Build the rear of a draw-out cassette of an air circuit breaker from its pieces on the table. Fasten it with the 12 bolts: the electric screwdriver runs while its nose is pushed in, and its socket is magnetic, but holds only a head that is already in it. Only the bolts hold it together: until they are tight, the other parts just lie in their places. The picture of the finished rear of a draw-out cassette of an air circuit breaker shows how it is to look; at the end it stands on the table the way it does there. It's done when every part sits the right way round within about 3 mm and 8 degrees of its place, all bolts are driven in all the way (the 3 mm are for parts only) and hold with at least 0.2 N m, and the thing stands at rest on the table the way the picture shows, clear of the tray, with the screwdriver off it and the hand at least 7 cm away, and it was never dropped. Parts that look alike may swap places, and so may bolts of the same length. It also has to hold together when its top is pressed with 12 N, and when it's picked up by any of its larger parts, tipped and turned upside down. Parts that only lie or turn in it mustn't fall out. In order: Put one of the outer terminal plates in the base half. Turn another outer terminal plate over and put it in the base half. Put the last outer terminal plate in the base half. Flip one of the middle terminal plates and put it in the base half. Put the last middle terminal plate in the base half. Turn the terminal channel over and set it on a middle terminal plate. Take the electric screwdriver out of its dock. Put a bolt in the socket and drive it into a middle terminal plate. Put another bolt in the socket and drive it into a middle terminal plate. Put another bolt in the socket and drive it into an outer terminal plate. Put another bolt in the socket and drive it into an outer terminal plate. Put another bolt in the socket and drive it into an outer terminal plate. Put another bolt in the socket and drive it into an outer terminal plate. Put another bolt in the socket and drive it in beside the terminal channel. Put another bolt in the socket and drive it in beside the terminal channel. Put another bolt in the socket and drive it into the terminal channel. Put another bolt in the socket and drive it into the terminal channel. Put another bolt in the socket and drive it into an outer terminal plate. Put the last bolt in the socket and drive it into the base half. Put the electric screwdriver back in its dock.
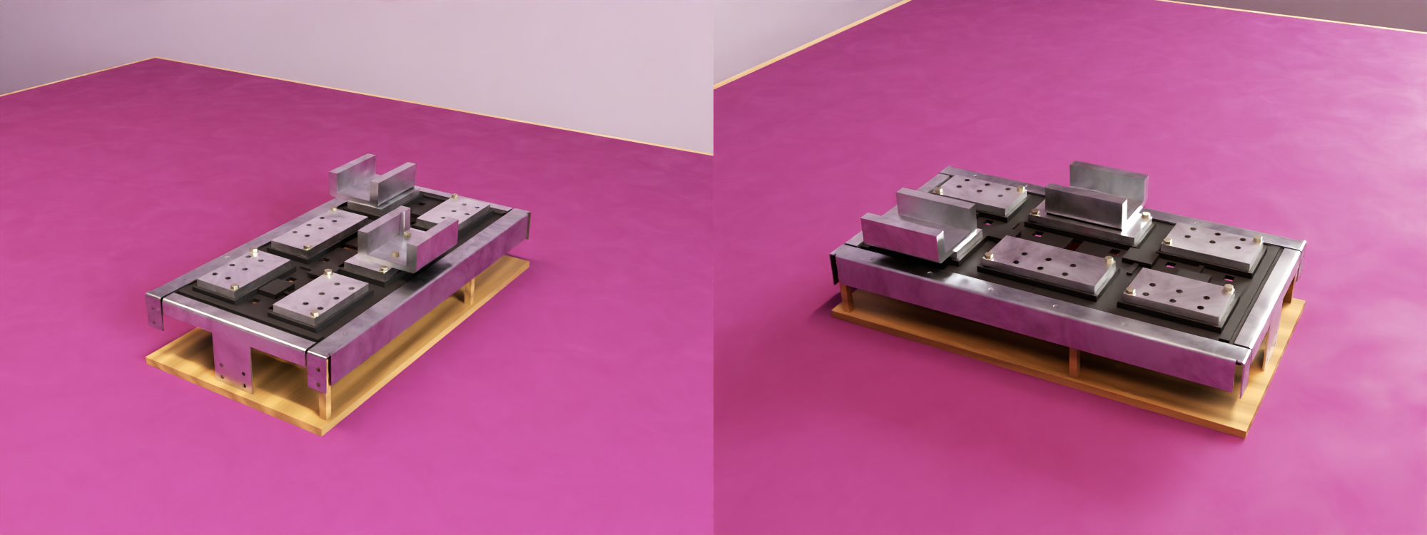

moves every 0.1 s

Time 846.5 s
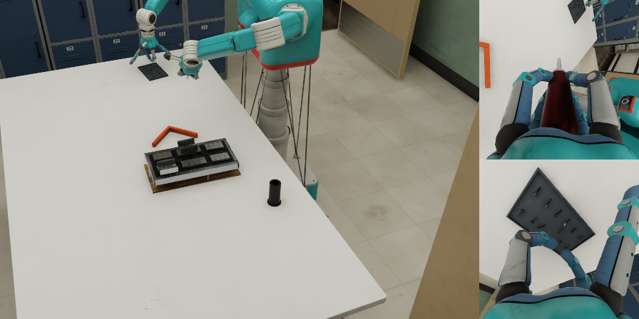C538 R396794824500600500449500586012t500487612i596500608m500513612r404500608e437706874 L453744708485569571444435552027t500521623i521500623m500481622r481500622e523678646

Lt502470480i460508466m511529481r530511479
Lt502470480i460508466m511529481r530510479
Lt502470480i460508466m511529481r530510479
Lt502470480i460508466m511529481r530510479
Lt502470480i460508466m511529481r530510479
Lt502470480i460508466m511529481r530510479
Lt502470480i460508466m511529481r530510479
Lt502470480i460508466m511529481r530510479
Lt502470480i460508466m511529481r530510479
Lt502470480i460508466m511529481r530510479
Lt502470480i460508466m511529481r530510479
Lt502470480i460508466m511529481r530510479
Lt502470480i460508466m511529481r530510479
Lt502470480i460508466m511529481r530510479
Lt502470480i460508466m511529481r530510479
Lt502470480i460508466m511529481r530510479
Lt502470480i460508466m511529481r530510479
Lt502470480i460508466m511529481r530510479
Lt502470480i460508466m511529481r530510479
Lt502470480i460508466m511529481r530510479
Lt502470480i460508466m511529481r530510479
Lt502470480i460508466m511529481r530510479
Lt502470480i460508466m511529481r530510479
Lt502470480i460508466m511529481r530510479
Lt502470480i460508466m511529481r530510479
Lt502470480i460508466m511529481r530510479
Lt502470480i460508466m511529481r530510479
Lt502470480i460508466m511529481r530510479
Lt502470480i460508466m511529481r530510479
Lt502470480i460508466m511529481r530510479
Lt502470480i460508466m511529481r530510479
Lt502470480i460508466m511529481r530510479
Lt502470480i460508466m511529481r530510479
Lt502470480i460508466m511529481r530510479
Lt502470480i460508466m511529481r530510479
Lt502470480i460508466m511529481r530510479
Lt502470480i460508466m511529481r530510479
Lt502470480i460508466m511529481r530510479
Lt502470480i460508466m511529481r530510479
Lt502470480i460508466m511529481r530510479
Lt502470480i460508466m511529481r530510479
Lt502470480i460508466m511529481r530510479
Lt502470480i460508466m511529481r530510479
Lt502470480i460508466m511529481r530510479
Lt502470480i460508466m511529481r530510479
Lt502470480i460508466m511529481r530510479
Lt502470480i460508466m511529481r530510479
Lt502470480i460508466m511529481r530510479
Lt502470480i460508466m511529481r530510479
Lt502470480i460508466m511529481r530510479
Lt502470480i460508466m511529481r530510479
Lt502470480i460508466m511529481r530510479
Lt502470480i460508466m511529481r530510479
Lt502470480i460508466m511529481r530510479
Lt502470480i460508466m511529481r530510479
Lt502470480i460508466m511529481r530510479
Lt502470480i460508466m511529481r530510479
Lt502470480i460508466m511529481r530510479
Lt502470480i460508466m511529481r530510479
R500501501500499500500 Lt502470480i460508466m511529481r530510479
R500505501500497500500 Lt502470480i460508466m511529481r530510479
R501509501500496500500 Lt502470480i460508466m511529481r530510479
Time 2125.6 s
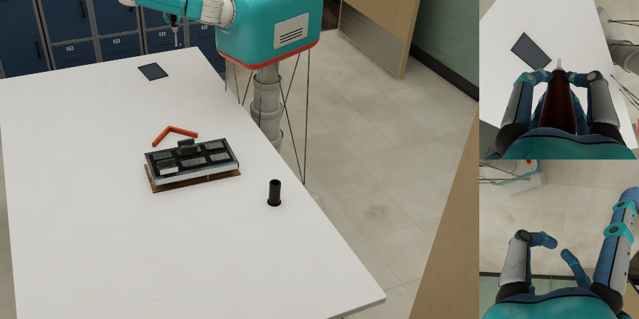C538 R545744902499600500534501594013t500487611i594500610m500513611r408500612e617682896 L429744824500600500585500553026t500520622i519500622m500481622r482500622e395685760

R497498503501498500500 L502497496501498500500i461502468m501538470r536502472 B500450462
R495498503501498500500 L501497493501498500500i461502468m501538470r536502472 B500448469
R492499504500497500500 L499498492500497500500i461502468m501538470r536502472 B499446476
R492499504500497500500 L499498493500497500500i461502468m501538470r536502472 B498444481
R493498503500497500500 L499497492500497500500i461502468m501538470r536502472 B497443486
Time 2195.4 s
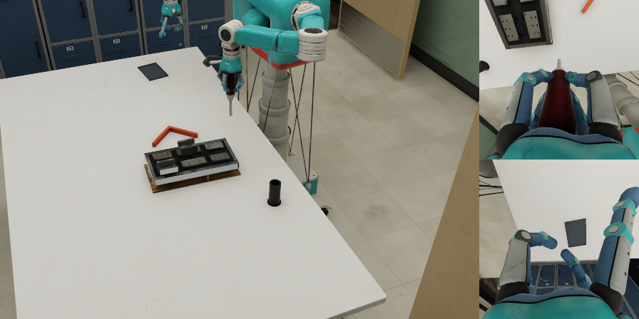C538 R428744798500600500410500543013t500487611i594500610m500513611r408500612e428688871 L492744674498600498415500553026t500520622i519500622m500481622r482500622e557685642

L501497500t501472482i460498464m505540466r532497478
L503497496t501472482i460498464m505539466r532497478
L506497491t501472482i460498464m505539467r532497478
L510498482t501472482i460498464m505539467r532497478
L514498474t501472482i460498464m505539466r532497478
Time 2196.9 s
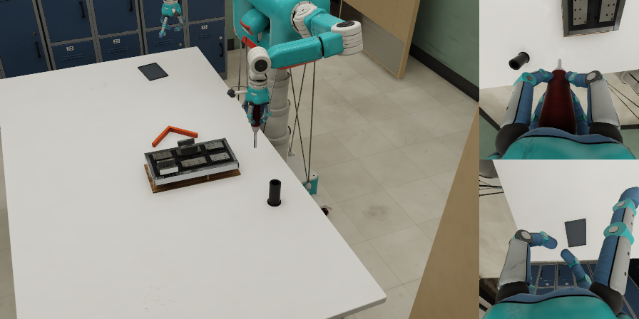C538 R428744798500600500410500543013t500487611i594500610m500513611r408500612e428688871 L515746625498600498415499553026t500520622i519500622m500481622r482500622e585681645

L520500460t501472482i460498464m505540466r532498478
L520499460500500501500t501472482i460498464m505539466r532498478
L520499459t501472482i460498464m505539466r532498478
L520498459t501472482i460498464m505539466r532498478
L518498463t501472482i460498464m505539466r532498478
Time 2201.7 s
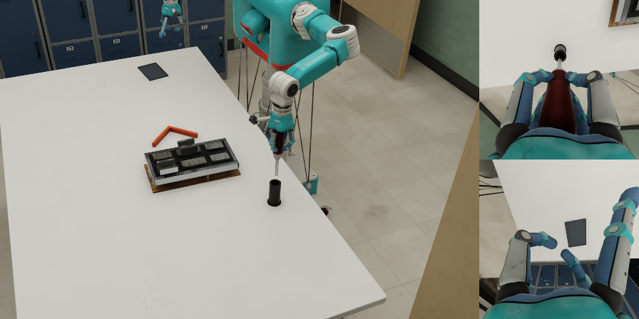C538 R428744798500600500410500543013t500487611i594500610m500513611r408500612e428688871 L531748591498600498415499553026t500520622i519500622m500481622r482500622e582684644

Lt501472481i460498464m505539467r532498477
Lt501472481i460498464m505539467r532498477
Lt501472481i460498464m505539467r532498477
Lt501472481i460498464m505539467r532498477
Lt501472481i460498464m505539467r532498477
Lt501472481i460498464m505539467r532498477
Lt501472481i460498464m505539467r532498477
Lt501472481i460498464m505539467r532498477
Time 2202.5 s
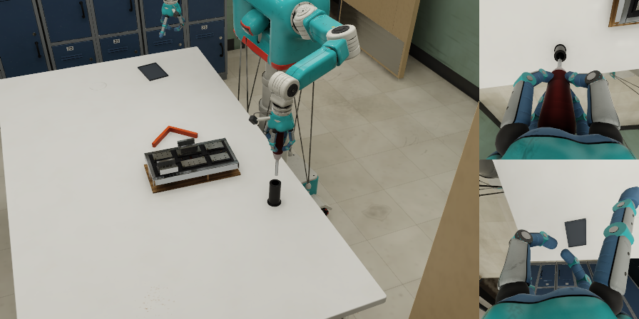C538 R428744798500600500410500543013t500487611i594500610m500513611r408500612e428688871 L531748591498600498415499553026t500520622i519500622m500481622r482500622e582684644

Lt501472481i460498464m505539467r532498477
Lt501472481i460498464m505539467r532498477
Lt501472481i460498464m505539467r532498477
Lt501472481i460498464m505539467r532498477
Lt501472481i460498464m505539467r532498477
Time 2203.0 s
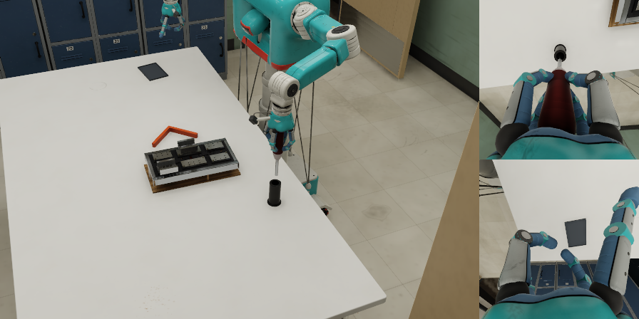C538 R428744798500600500410500543013t500487611i594500610m500513611r408500612e428688871 L531748591498600498415499553026t500520622i519500622m500481622r482500622e582684644

Lt501472481i460498464m505539467r532498477
Lt501472481i460498464m505539467r532498477
Lt501472481i460498464m505539467r532498477
Lt501472481i460498464m505539467r532498477
Lt501472481i460498464m505539467r532498477
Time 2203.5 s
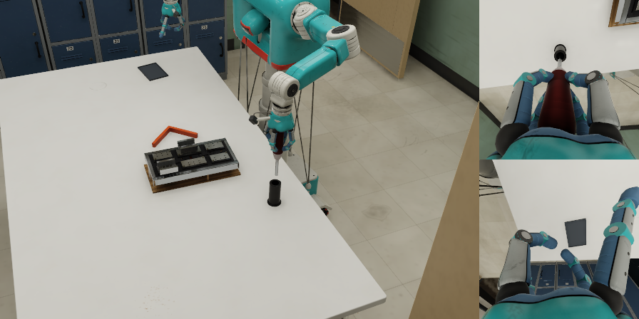C538 R428744798500600500410500543013t500487611i594500610m500513611r408500612e428688871 L531748591498600498415499553026t500520622i519500622m500481622r482500622e582684644

Lt501472481i460498464m505539467r532498477
Lt501472481i460498464m505539467r532498477
Lt501472481i460498464m505539467r532498477
Lt501472481i460498464m505539467r532498477
Lt501472481i460498464m505539467r532498477
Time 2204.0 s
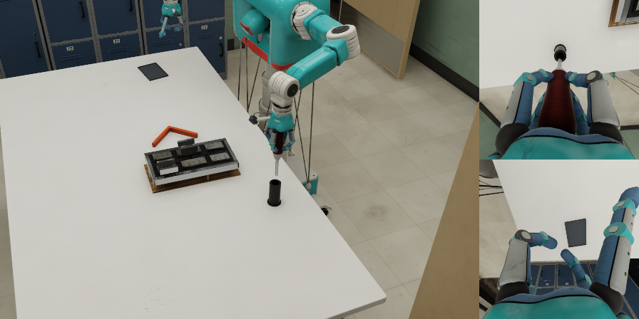C538 R428744798500600500410500543013t500487611i594500610m500513611r408500612e428688871 L531748591498600498415499553026t500520622i519500622m500481622r482500622e582684644

Lt501472481i460498464m505539467r532498477
Lt501472481i460498464m505539467r532498477
Lt501472481i460498464m505539467r532498477
Lt501472481i460498464m505539467r532498477
Lt501472481i460498464m505539467r532498477
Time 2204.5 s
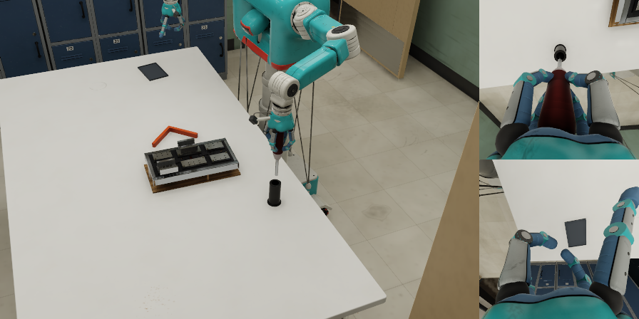C538 R428744798500600500410500543013t500487611i594500610m500513611r408500612e428688871 L531748591498600498415499553026t500520622i519500622m500481622r482500622e582684644

Lt501472481i460498464m505539467r532498477
Lt501472481i460498464m505539467r532498477
Lt501472481i460498464m505539467r532498477
Lt501472481i460498464m505539467r532498477
L501499501t501472481i460498464m505539467r532498477
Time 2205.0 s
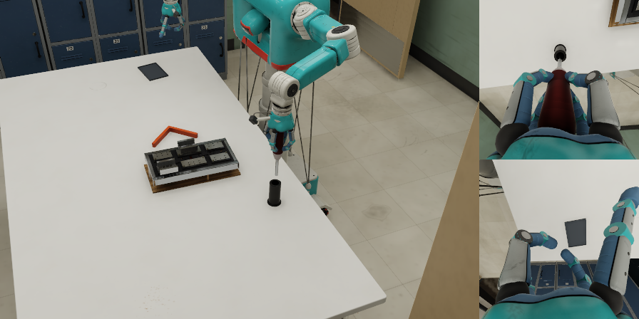C538 R428744798500600500410500543013t500487611i594500610m500513611r408500612e428688871 L531748591498600498415499553026t500520622i519500622m500481622r482500622e582684644

L500501501t501472481i460498464m505539467r532498477
L501505501t501472481i460498464m505539467r532498477
L501510502t501472481i460498464m505539467r532498477
L501515502499501501500t501472481i460498464m505539467r532498477
L500519502t501472481i460498464m505539467r532498477
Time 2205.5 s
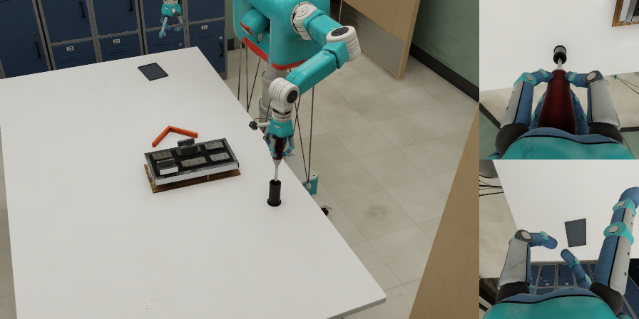C538 R428744798500600500410500543013t500487611i594500610m500513611r408500612e428688871 L531754591497600498415499553026t500520622i519500622m500481622r482500622e583686643

L501522501t501472481i460498464m505539467r532498477
L501523501t501472481i460498464m505539467r532498477
L501523501t501472481i460498464m505539467r532498477
L501522501t501472481i460498464m505539467r532498477
L501519501t501472481i460498464m505539467r532498477
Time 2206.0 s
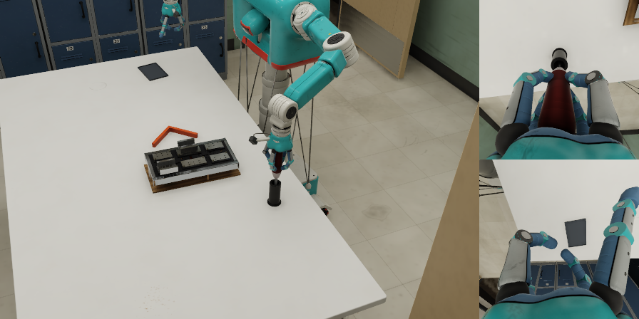C538 R428744798500600500410500543013t500487611i594500610m500513611r408500612e428688871 L531768592497600498416499554026t500520622i519500622m500481622r482500622e581690642

L500515501t501472481i460498464m505539467r532498477
L500512501t501472481i460498464m505539467r532498477
L501508501t501472481i460498464m505539467r532498477
L502505501t501472481i460498464m505539467r532498477
L501504501t501472481i460498464m505539467r532498477
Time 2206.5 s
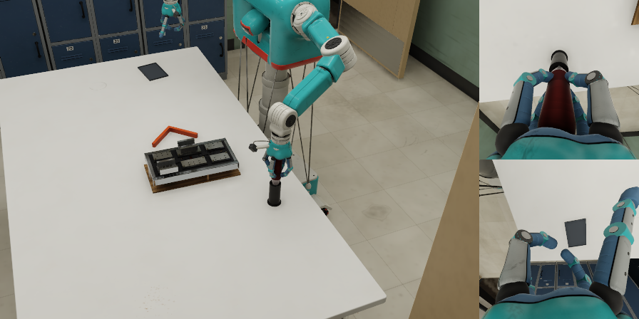C538 R428744798500600500410500543013t500487611i594500610m500513611r408500612e428688871 L531775592497600497416499554026t500520622i519500622m500481622r482500622e580694642

L501503501t501472481i460498465m505539467r532498477
L502502501t501472481i461498466m505539467r532498477
Lt501472481i461498465m505539467r532498477
Lt501472481i460498465m505539467r532498477
Lt501472481i460498465m505539467r532498477
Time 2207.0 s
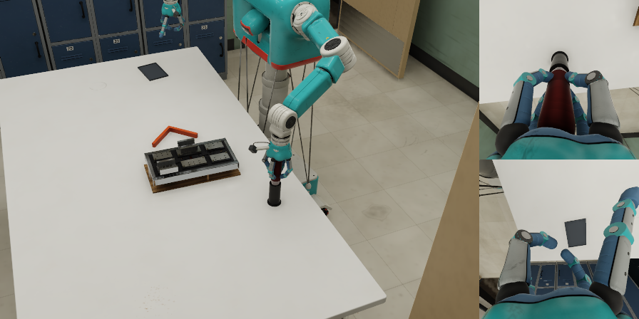C538 R428744798500600500410500543013t500487611i594500610m500513611r408500612e428688871 L531776592496600497416498553026t500520622i519500622m500481622r482500622e579694642

Lt501472481i461498466m505539467r532498477
Lt501472481i461498466m505539467r532498477
Lt501472481i461498465m505539467r532498477
Lt501472481i460498465m505539467r532498477
L502500501t501474484i463498470m503537470r530498480
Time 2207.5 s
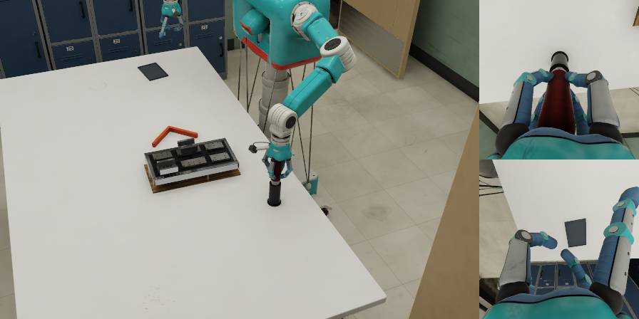C538 R428744798500600500410500543013t500487611i594500610m500513611r408500612e428688871 L531776592496600497416498553026t500520622i519500622m500481622r482500622e579694642

Lt500487494i480499490m502519490r515499493
Lt500501500i500500501m500500501r500500501
Lt500502500i502500500m500499500r499500500
Lt500503500i503500500m500498500r497500500
Lt500503499i503500499m500497499r497500499
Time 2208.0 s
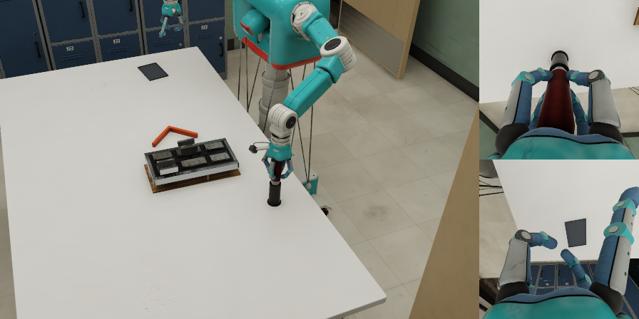C538 R428744799500600500410500543013t500487611i594500610m500513611r408500612e428688871 L531776592497600497415499553032t500524622i522500623m500479622r480500622e579694642

Lt500510500i511500500m500489500r488500500
L501499501t500512501i515500500m500487501r487500501
Lt500508501i512500500r489500501
Li505500500
hold
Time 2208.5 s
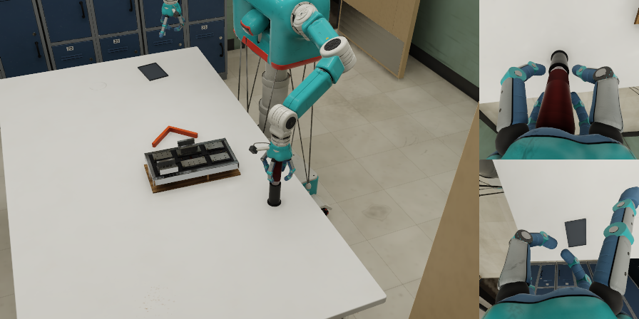C538 R428744798500600500410500543013t500487611i594500610m500513611r408500612e428688871 L531776592497600498416499554055t500535623i535500623m500466623r467500623e579694642

Lr498500500
hold
hold
hold
hold
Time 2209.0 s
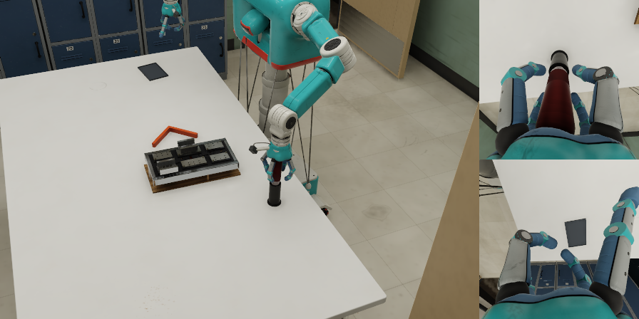C538 R428744798500600500410500543013t500487611i594500610m500513611r408500612e428688871 L531776592497600498416499554055t500535623i535500623m500466623r465500623e579694642

hold
hold
hold
hold
hold
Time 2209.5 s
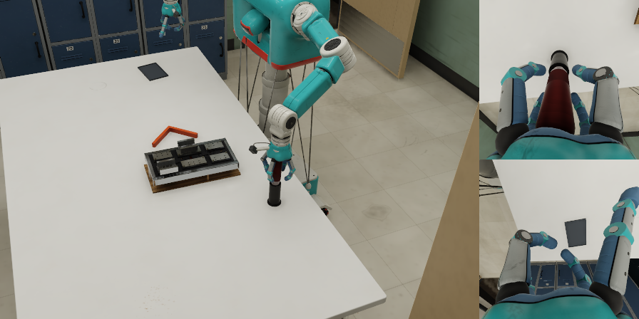C538 R428744798500600500410500543013t500487611i594500610m500513611r408500612e428688871 L531776592497600498416499554055t500535623i535500623m500466623r465500623e579694642

Lt500501500i501500500m500499500r499500500
L501495500
L501492500t500503500i503500500m500497500r497500500
L500487500m500497500
L500481500t500505500i505500500m500494500r495500500
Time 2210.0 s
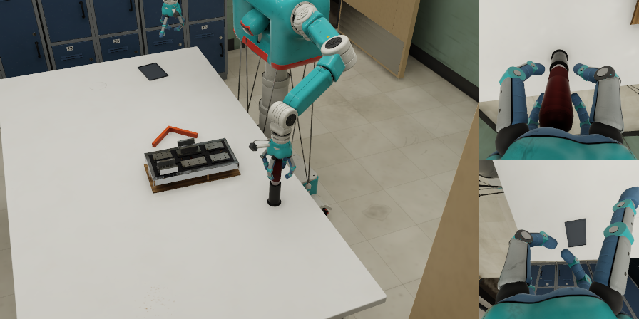C538 R428744798500600500410500543013t500487611i594500610m500513611r408500612e428688871 L531773592497600498416499554061t500537623i537500623m500463623r463500623e580693642

L501474500
L501467500t500505500i506500500m500494500r494500500
L500460501t500504500
L500458501t500505500i506500500m500495500r494500500
L500460501m500496500r496500500
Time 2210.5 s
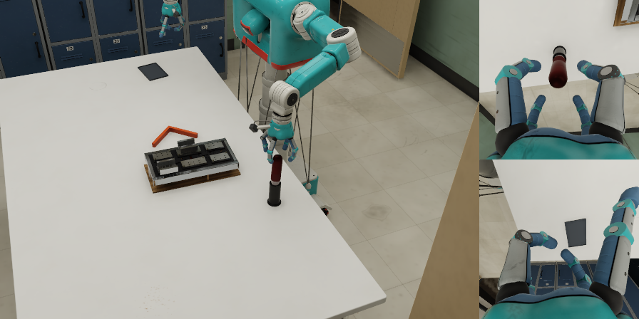C538 R428744799500600500410500543013t500487611i594500610m500513611r408500612e428688871 L531754592497600497416499554075t500544623i544500623m500456623r456500623e583687643

L501466500t500503500m500496500r497500500
L501476500r498500500
L501485500
hold
hold
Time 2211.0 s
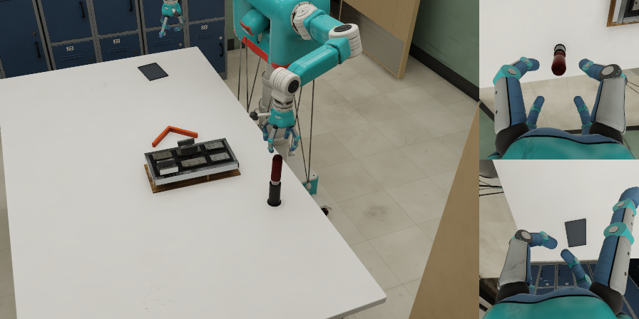C538 R428744798500600500410500543013t500487611i594500610m500513611r408500612e428688871 L531745592497600497416499553080t500546623i546500623m500453623r454500623e584684644

hold
hold
hold
hold
hold
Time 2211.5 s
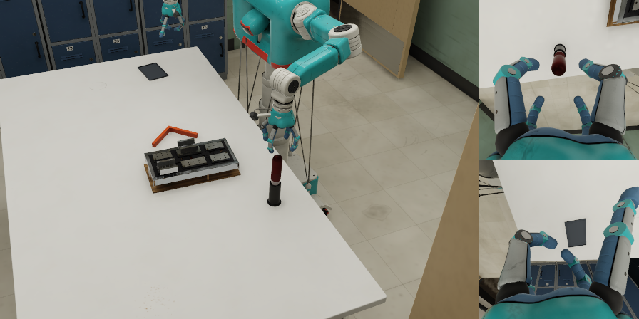C538 R428744798500600500410500543013t500487611i594500610m500513611r408500612e428688871 L531745592497600498416499553080t500546623i546500623m500453623r453500623e584684644

hold
hold
hold
hold
hold
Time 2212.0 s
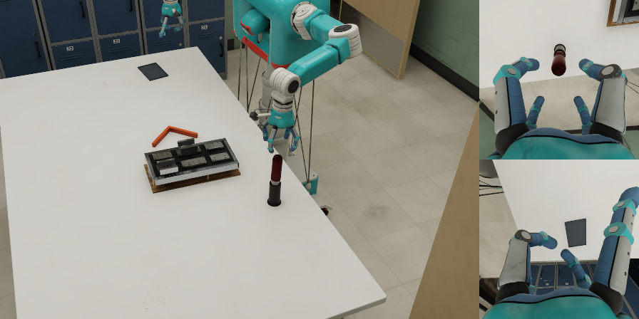C538 R428744798500600500410500543013t500487611i594500610m500513611r408500612e428688871 L531745592497600498416499553080t500546623i546500623m500453623r453500623e584684644

done
